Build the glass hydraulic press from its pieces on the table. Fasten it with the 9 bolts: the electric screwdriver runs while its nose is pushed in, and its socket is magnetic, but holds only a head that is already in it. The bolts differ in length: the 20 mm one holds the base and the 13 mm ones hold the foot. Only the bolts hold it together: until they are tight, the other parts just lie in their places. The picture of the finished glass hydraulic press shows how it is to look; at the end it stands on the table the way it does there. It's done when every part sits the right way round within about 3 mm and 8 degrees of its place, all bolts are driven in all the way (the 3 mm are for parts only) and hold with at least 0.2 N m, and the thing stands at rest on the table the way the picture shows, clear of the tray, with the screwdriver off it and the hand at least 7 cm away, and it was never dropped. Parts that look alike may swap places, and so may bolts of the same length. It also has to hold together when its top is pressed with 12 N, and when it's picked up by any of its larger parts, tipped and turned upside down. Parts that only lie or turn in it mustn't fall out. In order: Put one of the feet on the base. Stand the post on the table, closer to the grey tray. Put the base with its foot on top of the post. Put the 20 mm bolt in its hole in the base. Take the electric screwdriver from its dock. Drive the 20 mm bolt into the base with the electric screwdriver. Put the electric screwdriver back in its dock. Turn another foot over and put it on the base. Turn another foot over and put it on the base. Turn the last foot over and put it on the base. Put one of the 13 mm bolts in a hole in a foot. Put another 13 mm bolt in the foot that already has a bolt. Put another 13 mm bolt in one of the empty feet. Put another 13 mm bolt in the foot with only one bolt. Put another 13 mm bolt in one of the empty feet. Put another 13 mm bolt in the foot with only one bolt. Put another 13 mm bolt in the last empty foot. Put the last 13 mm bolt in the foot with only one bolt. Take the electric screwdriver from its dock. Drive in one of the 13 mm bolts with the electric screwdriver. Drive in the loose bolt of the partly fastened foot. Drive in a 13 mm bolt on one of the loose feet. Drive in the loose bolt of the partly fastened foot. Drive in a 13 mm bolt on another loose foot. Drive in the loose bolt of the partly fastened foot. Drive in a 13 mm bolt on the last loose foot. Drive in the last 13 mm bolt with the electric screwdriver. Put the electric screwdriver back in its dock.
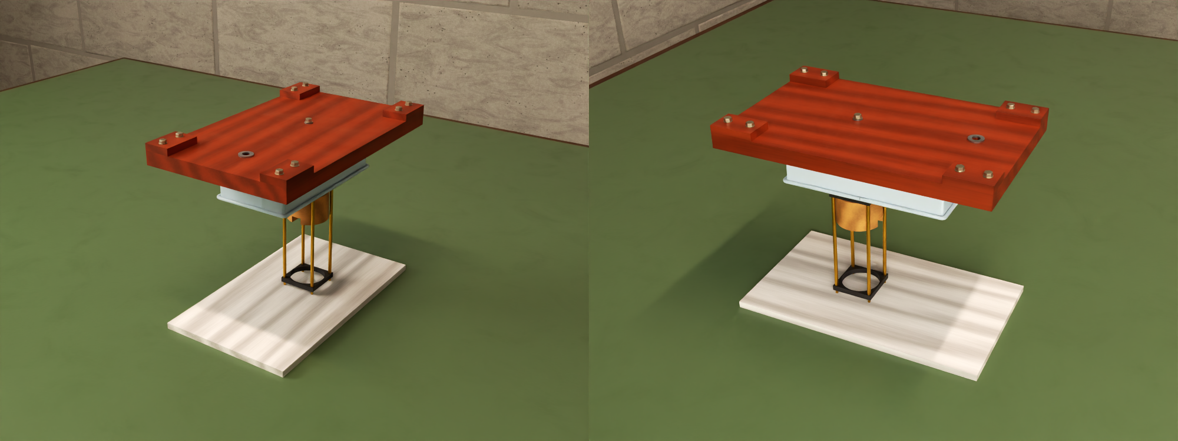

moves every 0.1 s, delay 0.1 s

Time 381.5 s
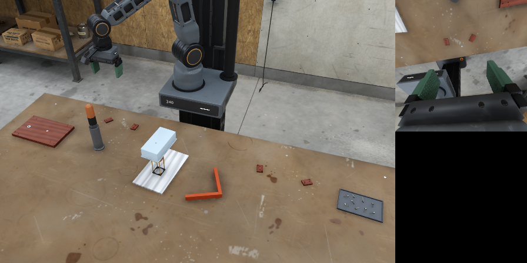C541 R417681548500600500405500532094e485604590

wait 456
B499500504
R503500497500499500500 B496500514
R507500491500497500500 B491500528
R512500486500495500500 B487500542
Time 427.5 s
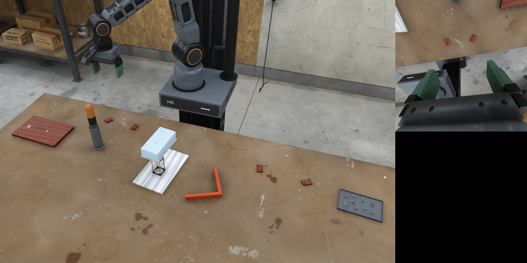C541 R418681547500600500405500530094e485604591

R515500485500494500500 B484499554
R515499486500494500500 B481499564
R514499488500495500500 B479499570
R512499491499496500500 B477498575
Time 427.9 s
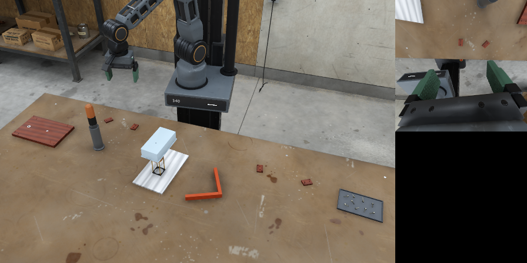C541 R436681536500600500400500508094e491604595

R509500494500497500500 B476498577
R506500497 B476498576
B478498571
R497500501 B480499566
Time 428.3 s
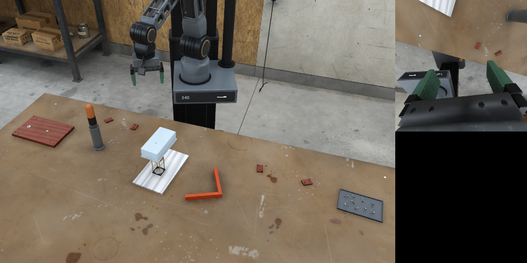C541 R461681532500600500402500481094e498604603

R493500502499502500500 B482499557
R488500503499504500500 B485499546
R485500504500504500500 B489499535
R482500504501505500500 B494500521
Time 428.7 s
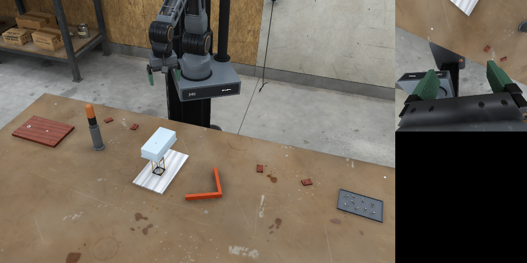C541 R475681534500600499406499467094e501604610

R479500505500506500500 B496500508
R479501505500506500500 B489500500
R484500505500504500500 B475500499
R490499505500502500500 B461500499
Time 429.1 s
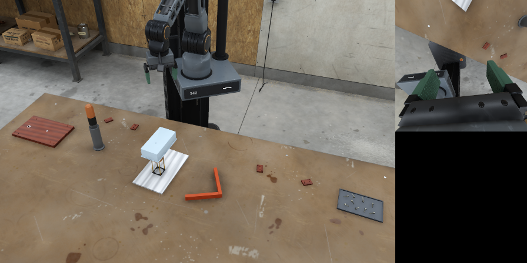C541 R470681538500600500404500471094e500604613

R495499504500501500500 B450500499
B443500499
R499500501 B441500499
B446500499
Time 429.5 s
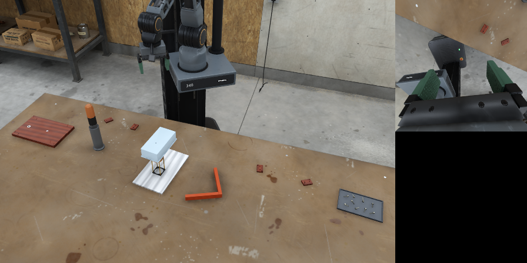C541 R461681559500600500404500473094e494604632

B456500499
B468500500
R502500498 B483500500
R500501498 B495500495
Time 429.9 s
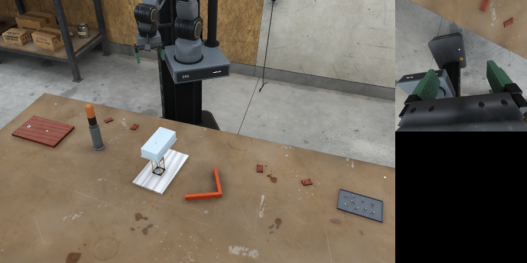C541 R456681578500600500404500473094e489604650

R496501500500502500500 B501500485
R490500503500503500500 B501500472
R484499507500505500500 B500500458
R481500509500506500500 B500500446
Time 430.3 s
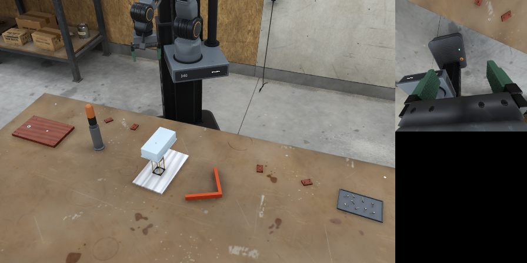C541 R450681580500600500402500479094e487604652

R481500509500506500500 B500500437
R484500509500505500500 B500500430
R488500508500504500500 B500500426
R492500506 B500500423
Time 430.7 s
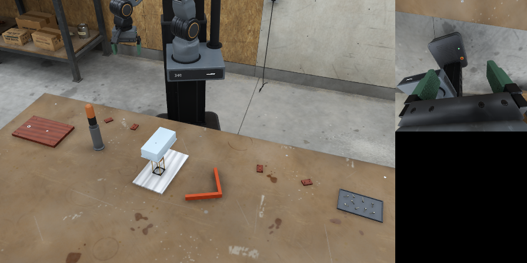C541 R426681594500600500400500505094e481604653

R495500504500501500500 B500500424
B500500427
R502500499 B500500434
R505499495500499500500 B500500442
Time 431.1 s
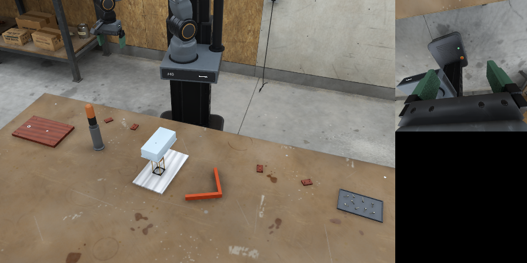C541 R407681613500600500404500529094e475604655

R507499491500497500500 B500500452
R508500487500496500500 B500500465
R510500484500495500500 B500500479
R512500483500494501500
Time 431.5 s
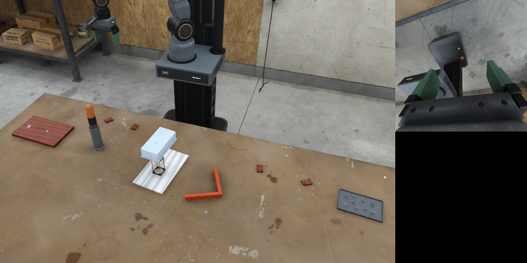C541 R401681622500600500408500540094e473604657

R512500483500494500500
R510500486500495500500
R505500492
R503500497500499500500
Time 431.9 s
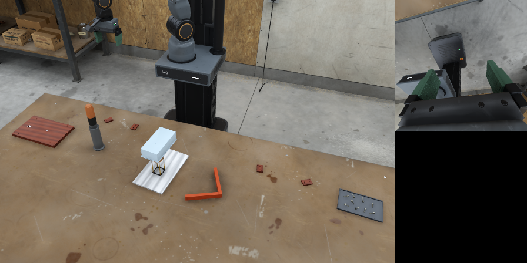C541 R405681616500600500406500534094e474604657

hold
hold
hold
hold
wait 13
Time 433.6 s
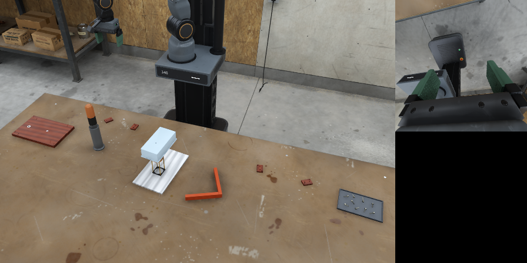C541 R406681615500600500406500533094e474604657

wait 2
B502500500
B511500500
B524500501
B538500501
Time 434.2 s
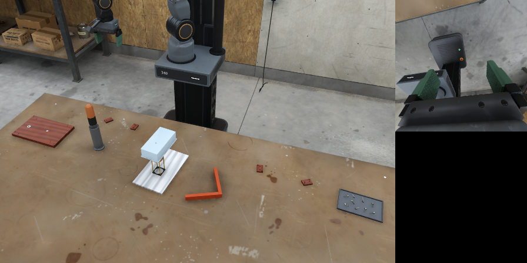C541 R405681613500600500406500533094e474604655

R500501498 B549500502
R500500498 B556500502
R500500498 B560500502
B562500502
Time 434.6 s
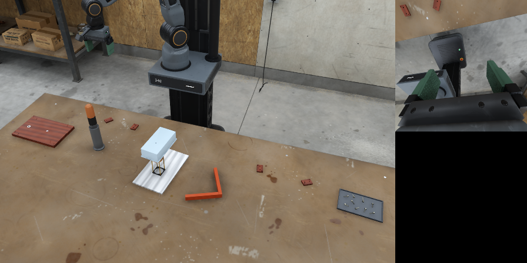C541 R398681592500600500405500532094e467604637

B559500502
B553500501
B543500501
B530500501
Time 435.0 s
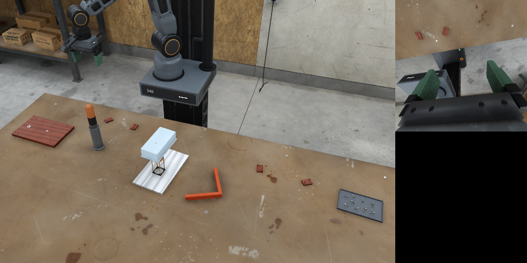C541 R391681571500600500405500532094e459604613

B516500500
R500499503
hold
R500500501
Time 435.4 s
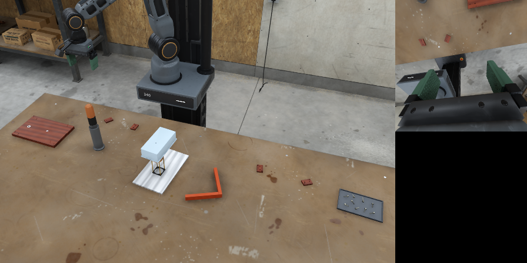C541 R389681563500600500405500532094e457604605

hold
hold
hold
hold
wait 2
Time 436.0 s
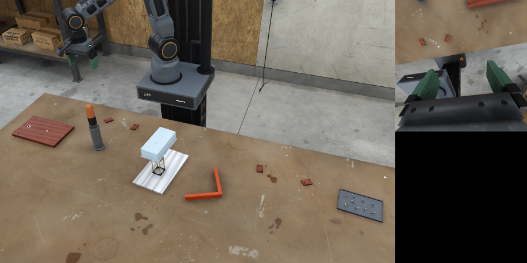C541 R389681563500600500405500532094e457604606

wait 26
R501504500501501499500
R503511499502504498500
R505519497503507497460
R507525497504509497460
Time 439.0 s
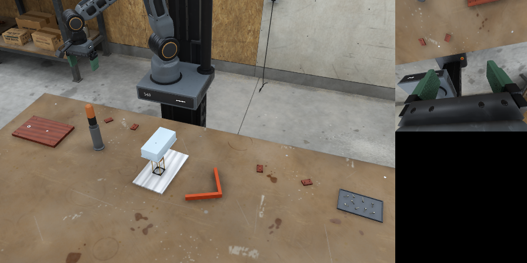C541 R389683563501600501406501534094e456604605

R510530497505510496460
R511533496506511495500
R512536496506512495500
R513540496506513495460
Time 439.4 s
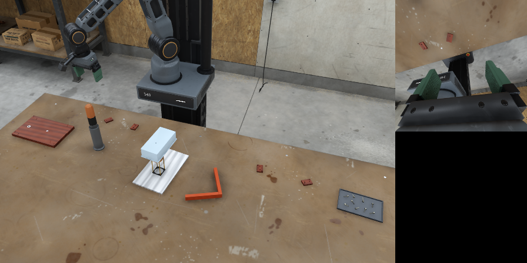C541 R393695562508599508412503548085e450606600

R514541496506514495460
R513541495507514495500
R513541495507513495500
R514540495506512495500
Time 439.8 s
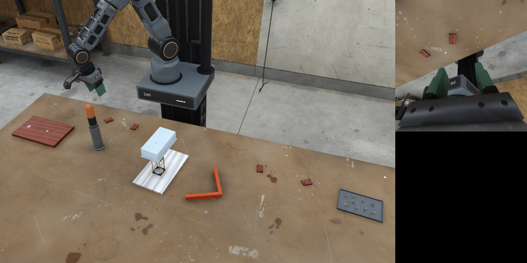C541 R398711560516598514422504563054e441610592

R514538497506512496500
R513536497505511497500
R511533497504510497500
R509529498504508497500
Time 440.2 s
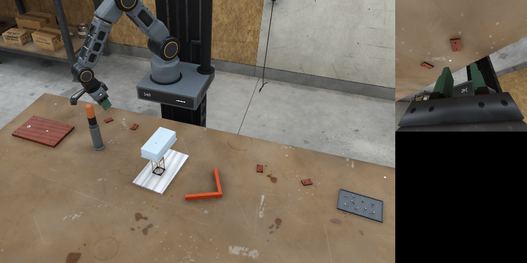C541 R404729558527594520437502578036e433618583

R506524499503505498500
R502519500
R500514500
R500511500
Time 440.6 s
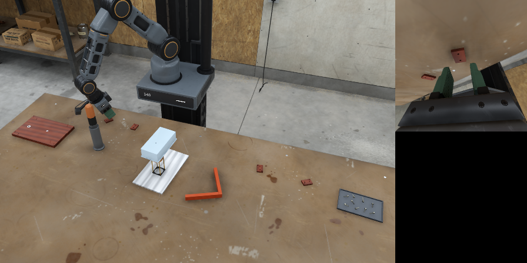C541 R407740557531592522443500582036e427624577

R500507500
hold
hold
hold
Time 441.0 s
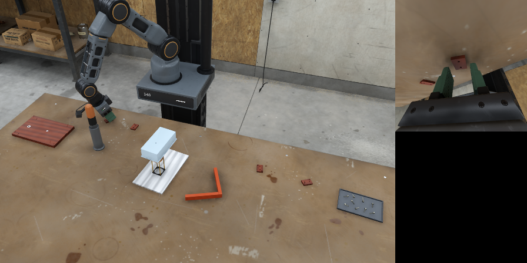C541 R407744557531593521443500582036e426626576

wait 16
R500501500
R501504500
R501506501
R501506501
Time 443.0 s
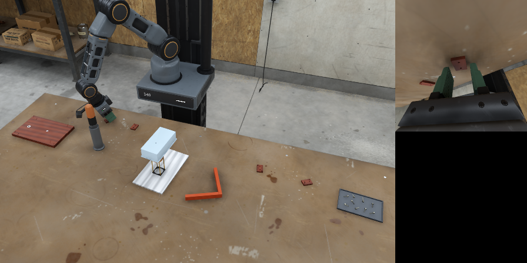C541 R407745557531593521443500582036e425626576

R500504501
R500502500
hold
R500500500500500500464
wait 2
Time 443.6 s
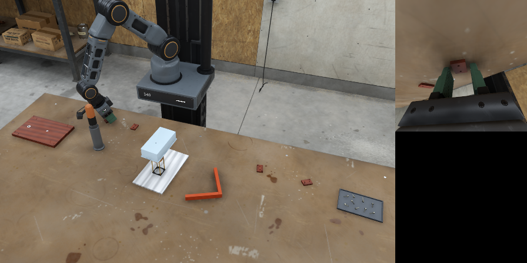C541 R407746558531593521443500582036e425627575

hold
hold
hold
hold
